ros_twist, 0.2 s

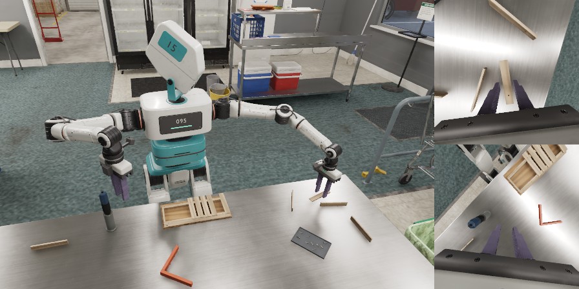R 430 -300 263, 0 0 -100, 84 55 0, 32. L 446 653 26, 0 0 -100, -98 -21 0, 38. Base. Camera 1308 -239 1035, -79 28 -55, 32 95 3

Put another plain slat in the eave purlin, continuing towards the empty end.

right_twist: {linear: {x: 0.000, y: 0.000, z: 0.000}, angular: {x: 0.00, y: 0.00, z: 0.00}}
right_gripper: {position: 0.032}
left_twist: {linear: {x: -0.004, y: -0.004, z: -0.028}, angular: {x: 0.00, y: 0.00, z: 0.00}}
left_gripper: {position: 0.041}
cmd_vel: {linear: {x: 0.000, y: 0.000}, angular: {z: 0.00}}
